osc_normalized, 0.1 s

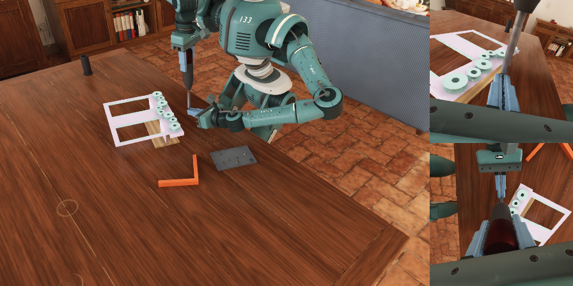R 409 75 1057, -1 0 -100, 93 36 -1, 38. L 406 86 871, 17 -96 -24, -98 -18 0, 2. Base. Camera 1015 897 1554, -52 -57 -64, -75 66 2

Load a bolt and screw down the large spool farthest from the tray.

[0.000, 0.000, 0.000, 0.009, 0.003, 0.162, 0.49, 0.000, 0.000, 0.000, 0.000, 0.000, 0.000, 1.00, 0.000, 0.000, 0.000]
